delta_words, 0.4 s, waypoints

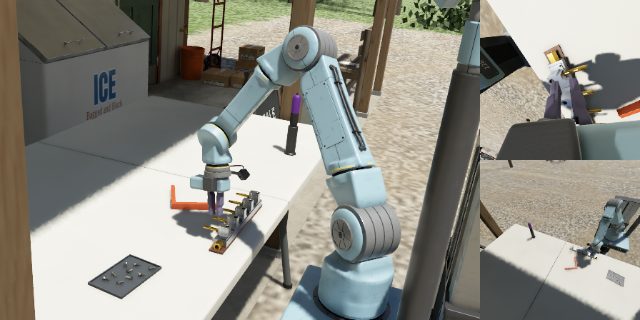R -4 626 1250, 8 97 -22, -81 20 55, 14. Base. Camera 720, 3 36 93, 100 -9 0

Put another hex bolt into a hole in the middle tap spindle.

R left 52 near 56 tipaway 16 cw 8 tipright 16 B500500500
